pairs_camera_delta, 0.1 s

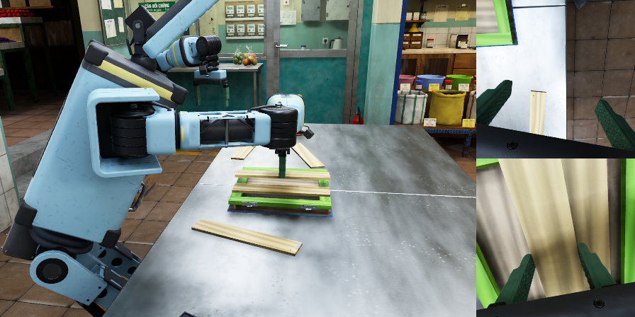R 147 42 1296, 1 96 27, -13 27 -95, 57. L -99 -210 1471, 3 94 33, -90 -12 42, 110. Base. Camera 563, -3 -94 -34

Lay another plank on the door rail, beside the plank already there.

R: position x=-1 y=+10 z=+9 rotation rx=+0.3 ry=+1.4 rz=+0.5 grip=-10 | L: position x=+0 y=+0 z=+0 | base forward=+0 left=+0 turn_left=+0.0
